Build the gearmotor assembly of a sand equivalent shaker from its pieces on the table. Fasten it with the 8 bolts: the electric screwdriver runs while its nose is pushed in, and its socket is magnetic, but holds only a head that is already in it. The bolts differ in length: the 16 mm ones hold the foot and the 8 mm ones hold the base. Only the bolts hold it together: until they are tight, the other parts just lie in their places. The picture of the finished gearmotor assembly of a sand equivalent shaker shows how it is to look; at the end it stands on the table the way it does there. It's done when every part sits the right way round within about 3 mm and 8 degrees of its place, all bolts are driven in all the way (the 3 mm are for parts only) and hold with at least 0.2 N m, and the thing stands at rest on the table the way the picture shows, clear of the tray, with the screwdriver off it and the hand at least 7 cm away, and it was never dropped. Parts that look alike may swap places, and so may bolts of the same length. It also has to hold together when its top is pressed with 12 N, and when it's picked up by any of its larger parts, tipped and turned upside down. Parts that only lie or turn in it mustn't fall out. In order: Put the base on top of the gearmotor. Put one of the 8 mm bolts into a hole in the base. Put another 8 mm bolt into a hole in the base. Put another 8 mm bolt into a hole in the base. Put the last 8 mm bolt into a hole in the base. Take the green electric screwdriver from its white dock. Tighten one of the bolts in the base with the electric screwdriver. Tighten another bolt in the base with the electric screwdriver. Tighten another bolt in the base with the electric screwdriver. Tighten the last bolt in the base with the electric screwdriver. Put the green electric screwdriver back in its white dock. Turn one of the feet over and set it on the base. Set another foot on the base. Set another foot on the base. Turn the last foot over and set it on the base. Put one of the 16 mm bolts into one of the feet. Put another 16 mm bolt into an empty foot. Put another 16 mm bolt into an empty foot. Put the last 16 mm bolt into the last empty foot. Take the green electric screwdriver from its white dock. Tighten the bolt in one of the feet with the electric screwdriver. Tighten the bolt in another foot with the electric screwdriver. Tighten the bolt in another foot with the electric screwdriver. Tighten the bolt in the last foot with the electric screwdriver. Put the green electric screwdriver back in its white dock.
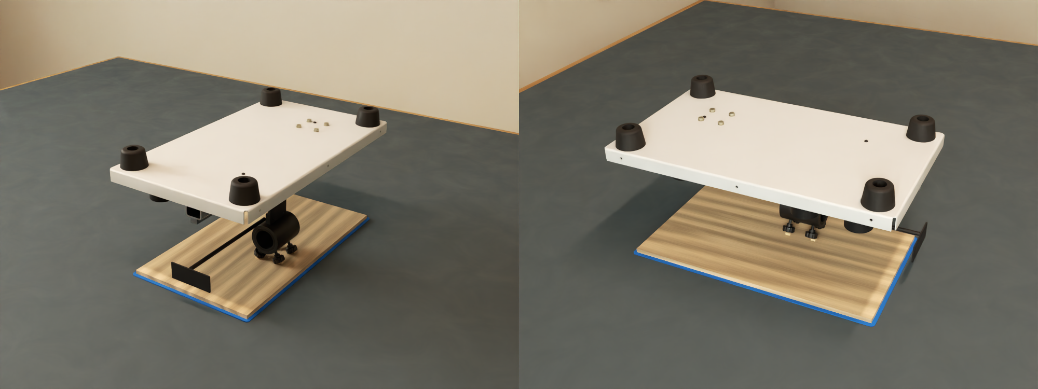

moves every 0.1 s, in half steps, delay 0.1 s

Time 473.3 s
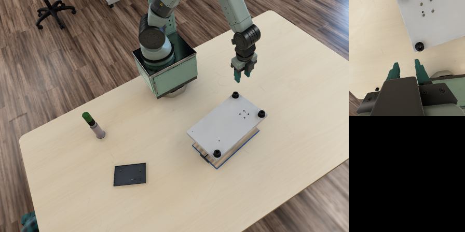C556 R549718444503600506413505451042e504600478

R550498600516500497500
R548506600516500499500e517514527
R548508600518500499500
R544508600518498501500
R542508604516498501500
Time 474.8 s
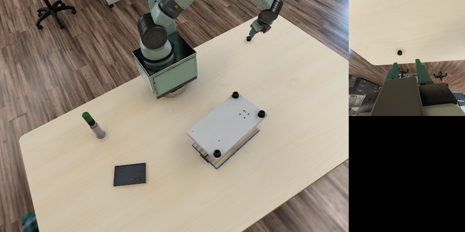C556 R576730525489588546412513454046e524622498

R512552594513498516500
R509560588511496516500
R507570580509496516500
R505576570507496516500
R502580552506498512500
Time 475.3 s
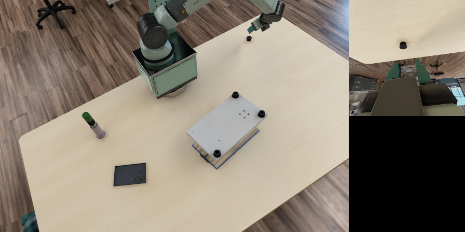C556 R579745550474580554412504452046e534644507

R501576528504500506500
R498560512502500504500
R498536502e502532508
R500516500
hold
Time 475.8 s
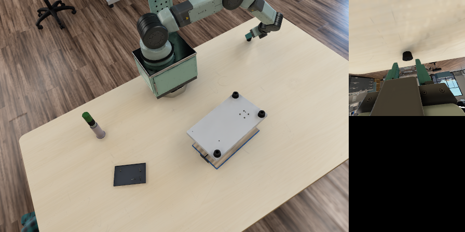C556 R579762557467576556413499451046e538664511

hold
hold
hold
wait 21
R498504500
R498508498
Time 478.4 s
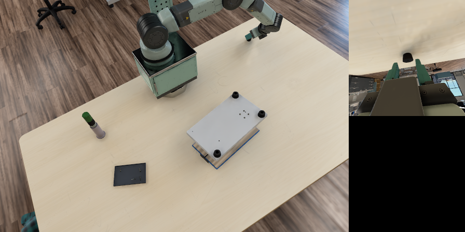C556 R579763557468576556413499451046e538664511

R496514500
R494520500
R494520500
R496514500
R498508500
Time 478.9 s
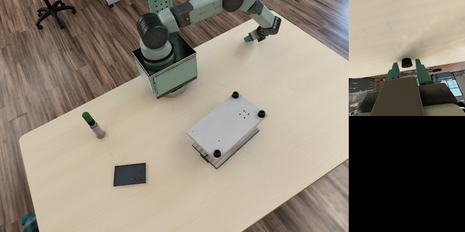C556 R577767557468576556413499451046e538667511

hold
hold
R500500500500500498460
R500500500500500498460
R498498500500500500460
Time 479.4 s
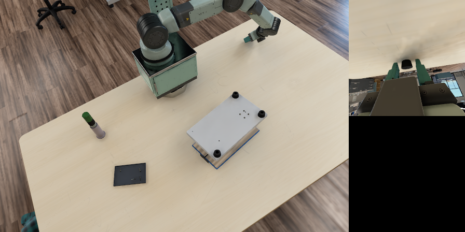C556 R577768557468577556413500451046e538667511

R498500500500500502460
hold
hold
hold
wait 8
Re504496488
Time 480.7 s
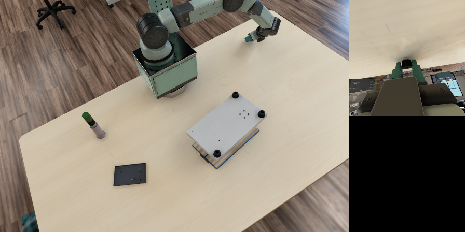C556 R577768557468576556413499451029e538667511

Re511496470
Re514498455
Re514502451
Re512506451
Re510510454
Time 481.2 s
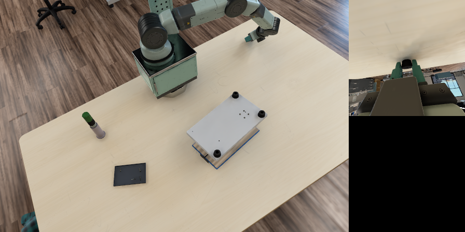C556 R577768557468576556413499451029e540667503

Re510512454
Re508516456
Re506518458
Re506520460
Re504524460
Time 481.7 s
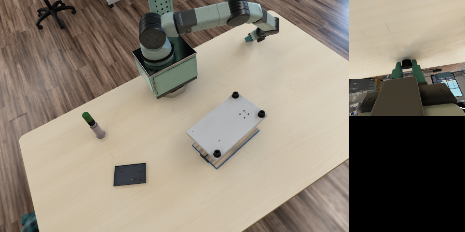C556 R577768557468576556413499451029e543671491

Re503526462
Re503528462
Re501532464
R500498500498500498500e499528470
R500494500496500496500
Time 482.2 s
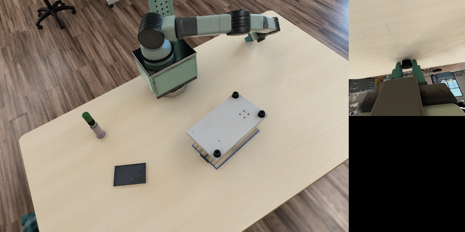C556 R577768557468577556413499451029e544678480

R500492500490500494500
R500494498480500491500
R500496498473500485500
R502498498469500481500
R502498498469500483500
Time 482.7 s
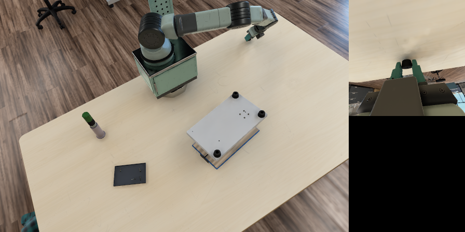C556 R577766557476587542413500451029e543671483

R502496498467500483500
R502498498467500481500
R502498498467500481500
R500500498467500481500
R500498498467500481500e473476573
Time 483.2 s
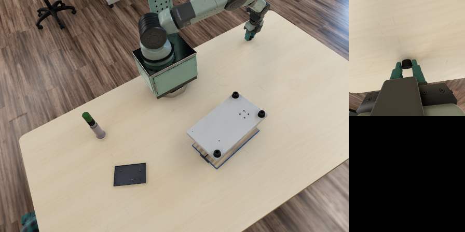C556 R577766556492599514413499451029e540657500

R500498498467500483500
R500498500467500481500
R500500500467500481500
R500500500467500483500
R502500500467500483500
